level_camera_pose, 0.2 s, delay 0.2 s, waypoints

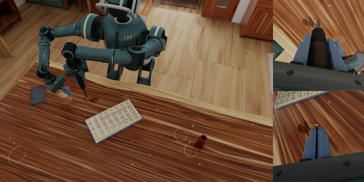R -428 984 728, 73 55 -40, -64 35 -69, 2. L -308 798 680, 0 100 0, -93 0 -37, 28. Base. Camera 1072, -1 80 61, 100 1 0
R393746432573555460436535431002 L423700420500600500407500463028 B500500500

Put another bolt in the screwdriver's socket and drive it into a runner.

R416746422585525454451506413000 L423699420500600499407500464000
